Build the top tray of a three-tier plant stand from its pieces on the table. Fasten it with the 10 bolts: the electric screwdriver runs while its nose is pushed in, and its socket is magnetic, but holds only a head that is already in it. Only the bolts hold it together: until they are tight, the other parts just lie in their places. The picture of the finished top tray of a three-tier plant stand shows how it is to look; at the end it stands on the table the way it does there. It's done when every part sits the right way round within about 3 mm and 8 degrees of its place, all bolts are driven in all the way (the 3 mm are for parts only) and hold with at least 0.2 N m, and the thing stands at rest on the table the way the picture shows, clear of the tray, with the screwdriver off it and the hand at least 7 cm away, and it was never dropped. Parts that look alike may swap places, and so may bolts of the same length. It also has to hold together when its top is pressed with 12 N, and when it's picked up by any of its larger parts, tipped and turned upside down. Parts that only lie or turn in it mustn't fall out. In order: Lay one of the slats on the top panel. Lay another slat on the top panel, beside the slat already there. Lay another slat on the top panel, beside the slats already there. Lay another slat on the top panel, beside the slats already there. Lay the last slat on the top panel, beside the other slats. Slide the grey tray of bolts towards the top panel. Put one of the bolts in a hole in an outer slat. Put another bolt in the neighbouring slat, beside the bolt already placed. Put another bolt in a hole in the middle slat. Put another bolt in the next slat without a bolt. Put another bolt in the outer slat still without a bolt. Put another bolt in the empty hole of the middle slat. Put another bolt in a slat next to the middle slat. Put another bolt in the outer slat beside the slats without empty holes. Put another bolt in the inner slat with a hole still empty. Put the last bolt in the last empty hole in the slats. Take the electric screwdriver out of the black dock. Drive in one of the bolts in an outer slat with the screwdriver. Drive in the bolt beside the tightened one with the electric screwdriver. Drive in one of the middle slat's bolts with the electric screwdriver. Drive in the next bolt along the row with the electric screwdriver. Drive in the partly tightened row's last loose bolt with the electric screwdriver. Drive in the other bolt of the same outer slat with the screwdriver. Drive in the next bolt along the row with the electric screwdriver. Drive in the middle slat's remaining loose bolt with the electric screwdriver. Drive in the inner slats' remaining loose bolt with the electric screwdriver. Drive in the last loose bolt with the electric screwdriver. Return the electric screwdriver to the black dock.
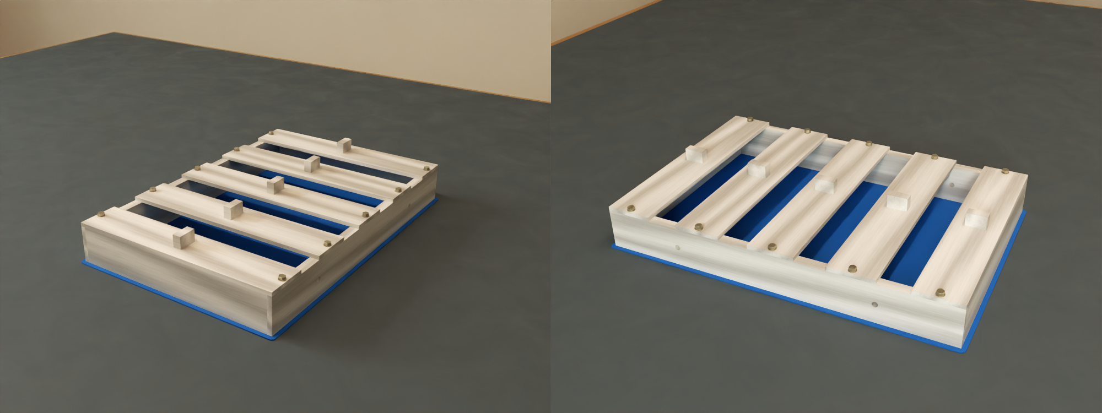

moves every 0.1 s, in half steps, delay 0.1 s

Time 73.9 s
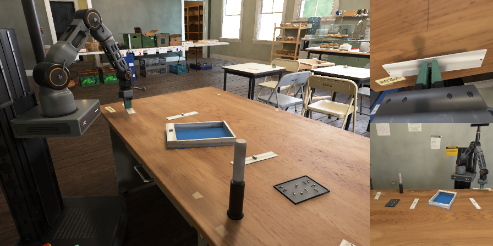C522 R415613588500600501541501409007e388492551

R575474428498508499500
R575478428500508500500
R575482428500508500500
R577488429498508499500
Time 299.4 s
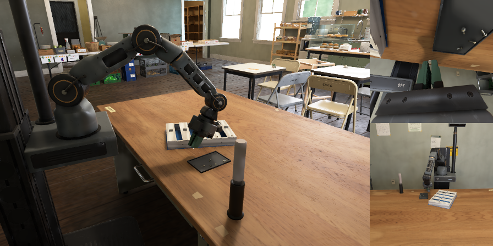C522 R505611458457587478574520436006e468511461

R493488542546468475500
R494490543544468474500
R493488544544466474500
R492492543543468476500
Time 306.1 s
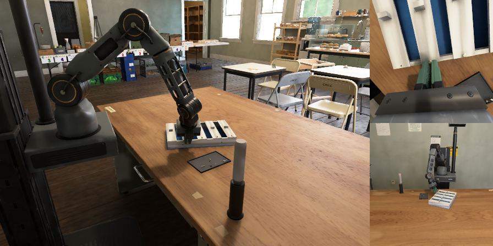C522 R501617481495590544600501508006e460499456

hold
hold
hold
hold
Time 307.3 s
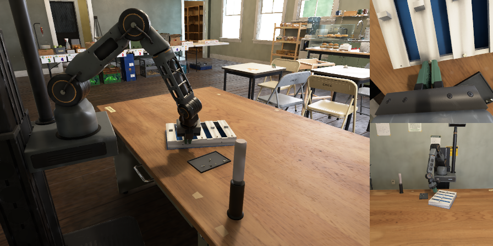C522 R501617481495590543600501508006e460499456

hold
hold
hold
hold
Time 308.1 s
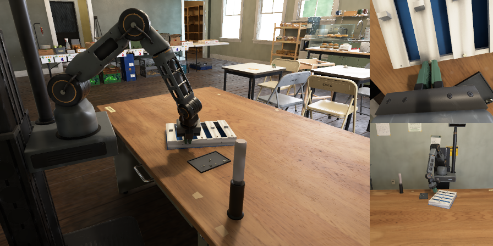C522 R501617481495590543600501508006e460499456

hold
hold
hold
hold
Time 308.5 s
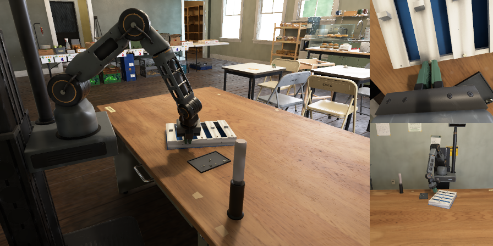C522 R501617481495590543600501508006e460499456

hold
hold
hold
hold
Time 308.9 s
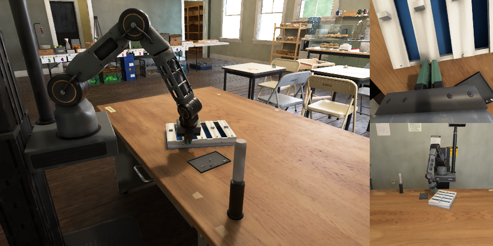C522 R501617481495590543600501508006e460499456

hold
hold
hold
hold
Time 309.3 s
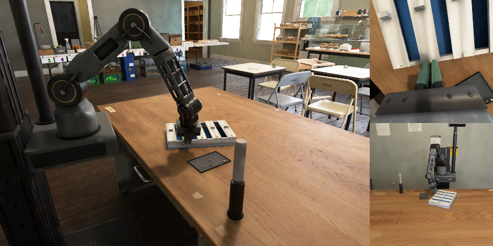C522 R501617481495590543600501508006e460499456

hold
hold
hold
hold
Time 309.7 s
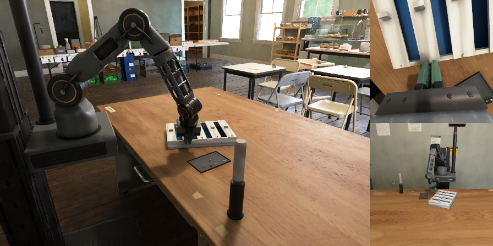C522 R501617481495590543600501508006e460499456

hold
hold
hold
hold
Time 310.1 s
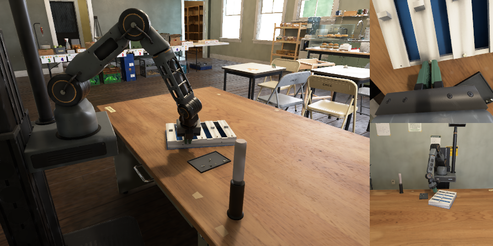C522 R501617481495590543600501508006e460499456

hold
hold
hold
hold
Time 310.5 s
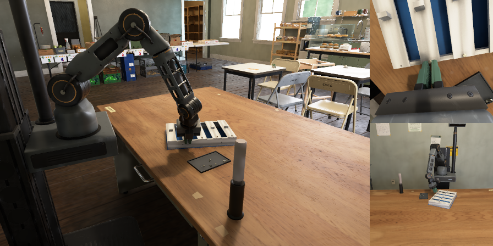C522 R501617481495590543600501508006e460499456

hold
hold
hold
hold
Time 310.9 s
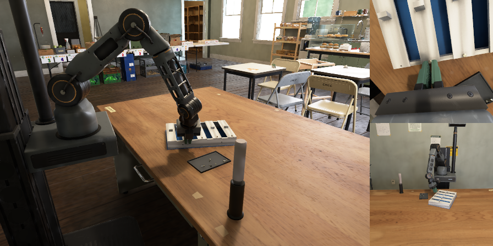C522 R501617481495590543600501508006e460499456

hold
hold
hold
hold
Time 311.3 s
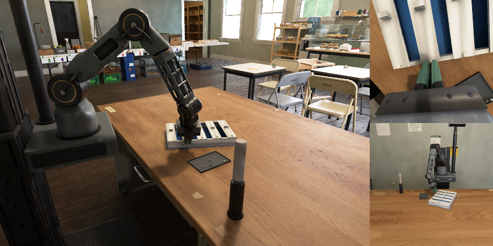C522 R501617481495590543600501508006e460499456

hold
hold
hold
hold
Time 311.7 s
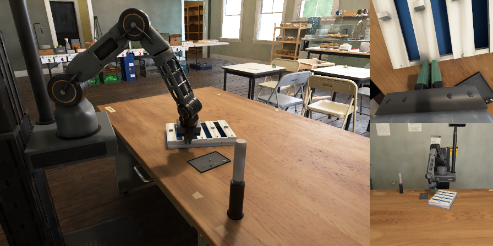C522 R501617481495590543600501508006e460499456

hold
hold
hold
hold
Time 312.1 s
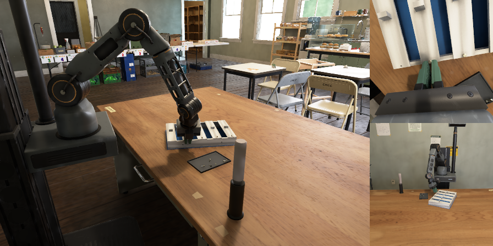C522 R501617481495590543600501508006e460499456

hold
hold
hold
hold
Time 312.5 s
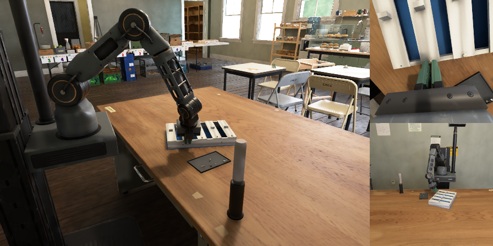C522 R501617481495590543600501508006e460499456

hold
R500502500
hold
R500504500
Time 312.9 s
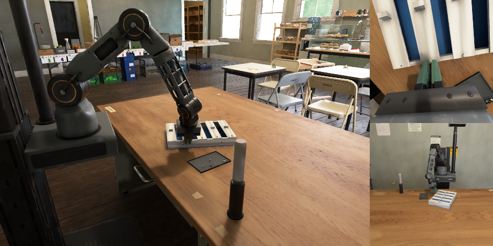C522 R501617481495590544600501508006e460499456

R500504500500500500514
R500504500500500500507
hold
hold
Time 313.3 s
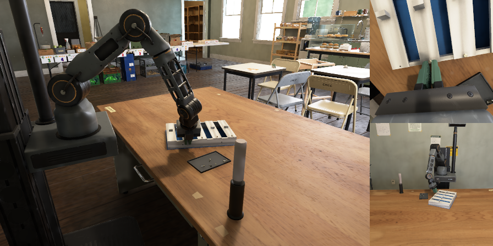C522 R501618481495590544600501508007e461500456

hold
R501490498497502501500
R502474492492502502500
R507466483480504503500
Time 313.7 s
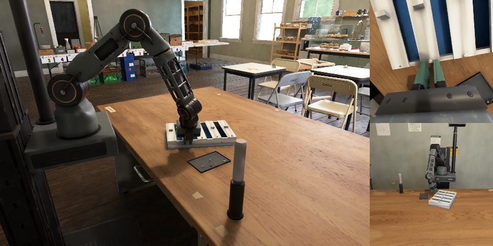C522 R501617481495590543600501508013e460499456

R513470477470508504500
R517476473463508504500
R519482470460508505500
R524486465458510506500
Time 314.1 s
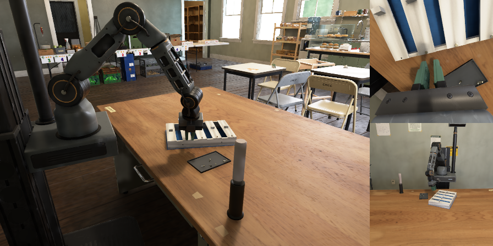C522 R504610476495598521600505501013e456494459

R528492463452512507500
R531498458445514508500
R534502452439514507500
R537504450436514507500
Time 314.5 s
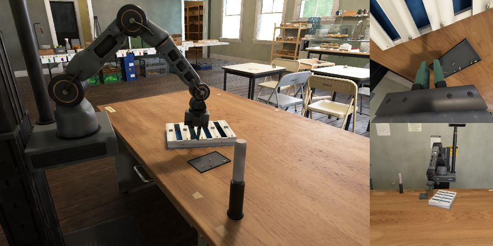C522 R510608467490598485599509489013e459499464

R538506453436516507500
R535514455434516507500
R533524454433516508500
R525532464442514509500
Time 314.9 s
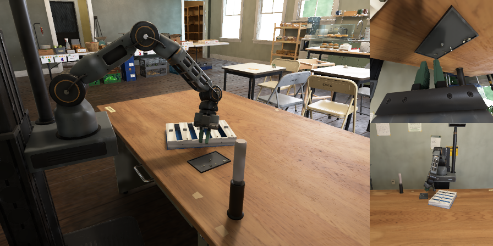C522 R517610458482584449597506476013e466510469

R517538475455510507500
R507538488470506504500
R500532496
R498520499
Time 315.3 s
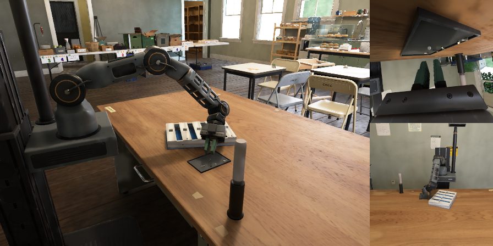C522 R521618452473560425594500466013e473533473

hold
hold
hold
hold
hold
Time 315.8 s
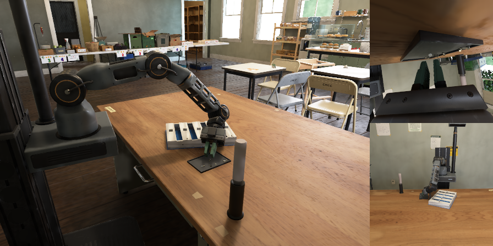C522 R521619452473560425594500467013e474533473

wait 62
R500502500
R500504500
R501510498500502500500
R503512499
R502514501500502500500
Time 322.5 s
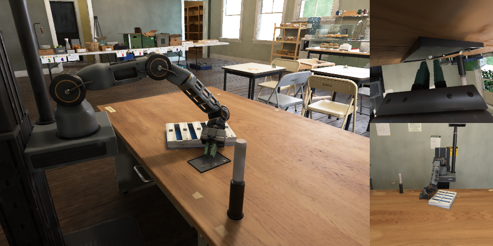C522 R521621452473560425594500466013e474535473

R500510500
R500508500
hold
R500502500
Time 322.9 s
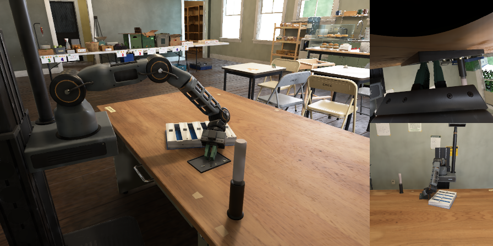C522 R522623452472560425594500465013e474537473

R500502500500502500487
hold
R500502500500500500500
hold
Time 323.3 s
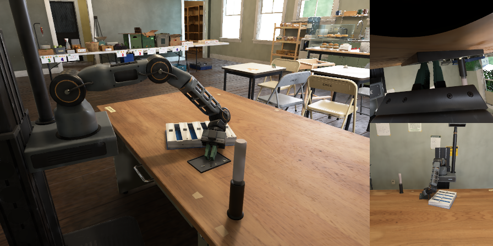C522 R522623452472560425593500464007e474537473

hold
hold
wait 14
R498494499503500499500
R496476500510498499500
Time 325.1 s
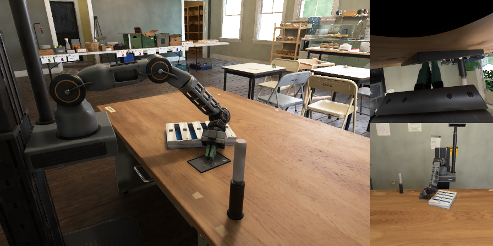C522 R522623452472560425594500465006e474537473

R485456506522494498500
R469450519540490495500
R454454529555488492500
R446464538562486492500
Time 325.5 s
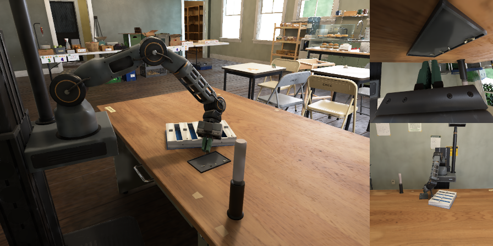C522 R517614455478576439596504471006e470521471

R443472544564486493500
R442480545564486493500
R443486544564486493500
R447490541559486494500
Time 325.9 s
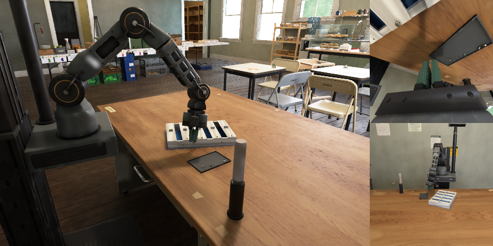C522 R503608466489598484599509487006e455494463

R452494537552488493500
R455496534545490493500
R456498533541490496500
R461502533539490497500
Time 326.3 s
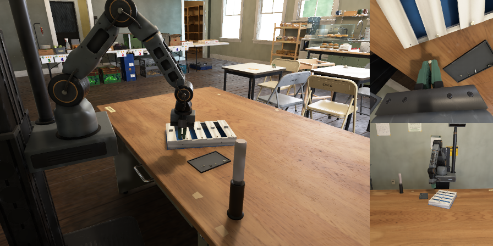C522 R494607472494599514600507497006e450489459

R464508530535492495500
R466514527532492495500
R472520521527494497500
R483526513520496497500
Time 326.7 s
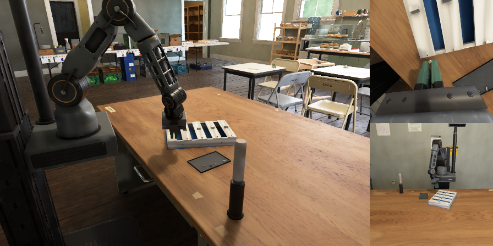C522 R485610479495592539600503505006e450489456

R491526508513496498500
R495522502
R498514499
hold
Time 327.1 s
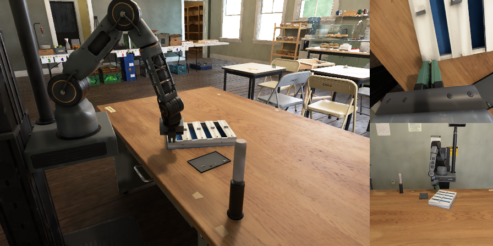C522 R484615479495590544600502507006e453491455

R500502500
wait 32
R500502500
R503506499
R503506499
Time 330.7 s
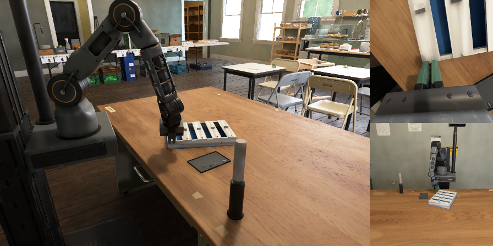C522 R484615479495590544600502507006e454492455

R501504498
R500504500
hold
R501502503
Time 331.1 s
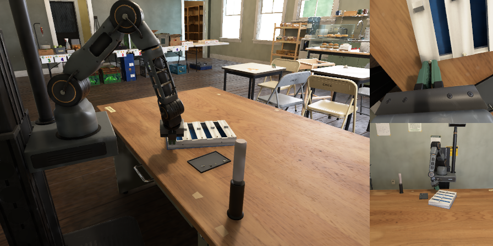C522 R484616479495590544600502507006e455493455

hold
R499500502
hold
R498502499
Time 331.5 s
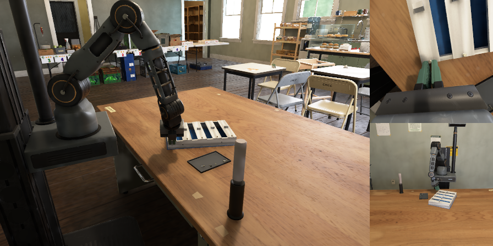C522 R484616480495590544600502507006e455493456

hold
R500502500
R502502501
hold
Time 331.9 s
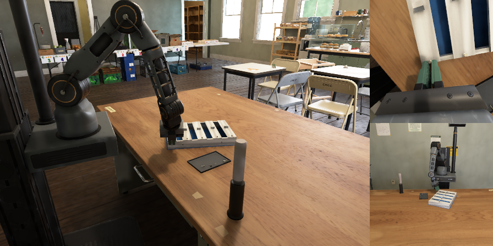C522 R484617479495590544600502507006e455493456

hold
R500500500
hold
hold
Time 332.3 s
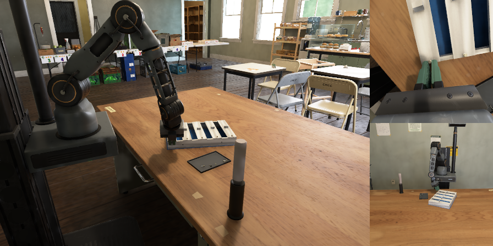C522 R484617479495590544600502507006e455494456

hold
hold
hold
hold
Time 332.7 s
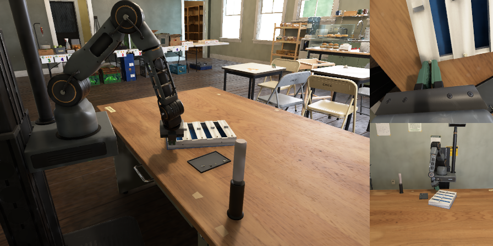C522 R484617479495590544600502507006e455494456

hold
hold
hold
hold
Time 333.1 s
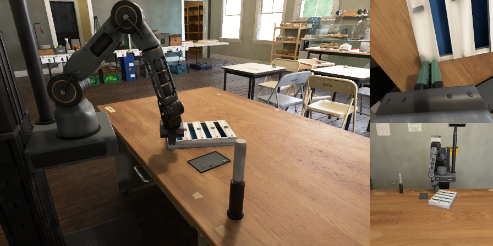C522 R484617479495590544600502507006e455494456

hold
hold
hold
hold
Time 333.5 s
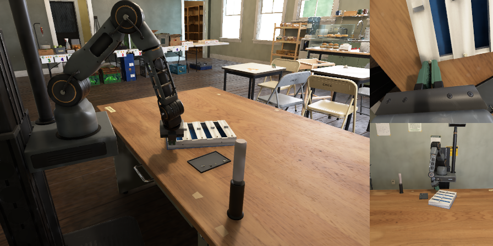C522 R484617479495590544600502507006e455494456

hold
hold
hold
hold
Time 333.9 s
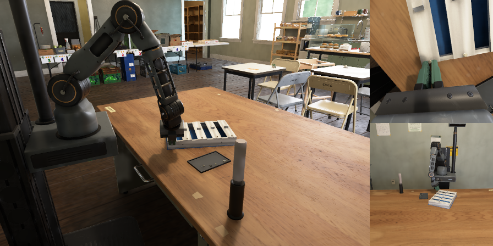C522 R484617479495590544600502507006e455494456

hold
hold
hold
hold
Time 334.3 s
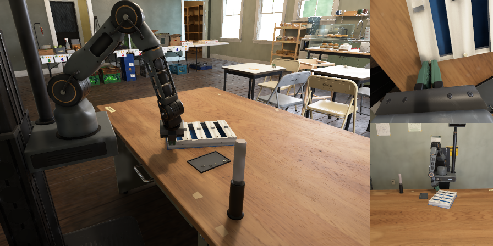C522 R484617479495590544600502507006e455494456

hold
hold
hold
hold
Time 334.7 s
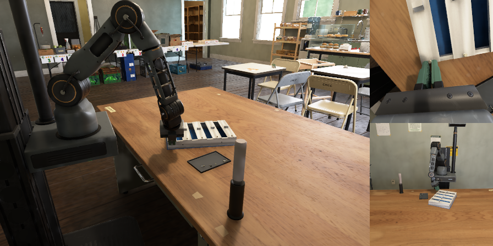C522 R484617479495590544600502507006e455494456

hold
hold
hold
hold
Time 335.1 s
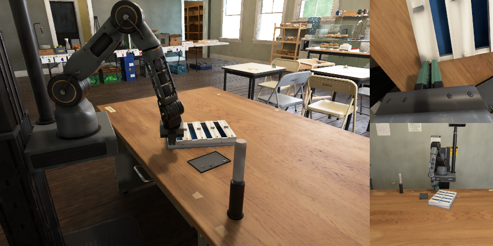C522 R484617479495590544600502507006e455494456

hold
hold
hold
hold
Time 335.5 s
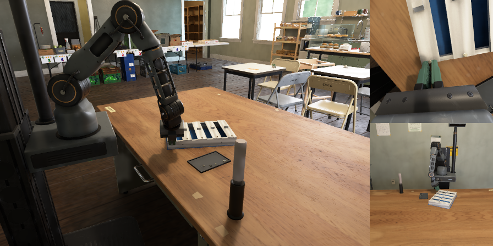C522 R484617479495590544600502507006e455494456

hold
hold
hold
hold
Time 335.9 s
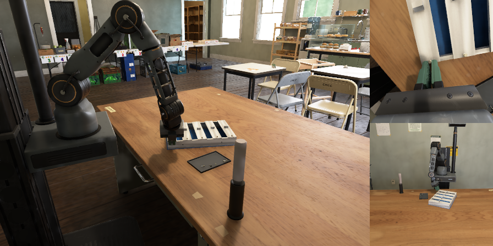C522 R484617479495590544600502507006e455494456

hold
hold
hold
hold
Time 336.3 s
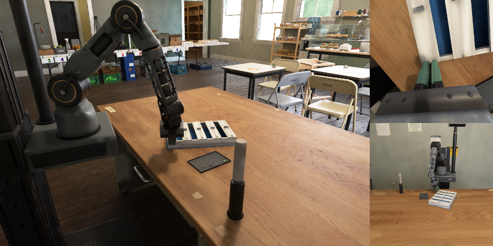C522 R484617479495590544600502507006e455494456

hold
hold
hold
hold
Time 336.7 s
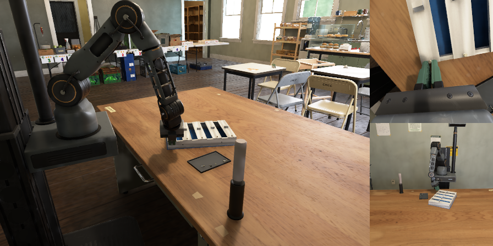C522 R484617479495590544600502507006e455494456

hold
hold
hold
hold
